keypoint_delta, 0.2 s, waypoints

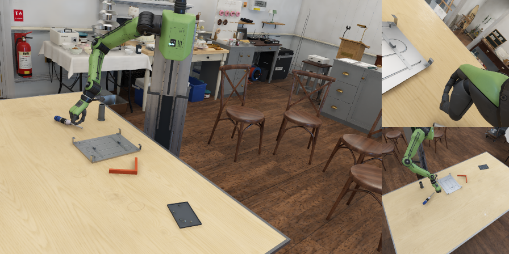R -507 837 1722, -6 99 10, -56 5 -83, 0, tips 18 39 106, 20 52 108, 6 45 64, -10 42 57. Base. Camera 1657, 6 40 91, 99 -15 0

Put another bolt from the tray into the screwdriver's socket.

R504509516498500504502501501t500503498i500497499m500500500r500499501 B500500500
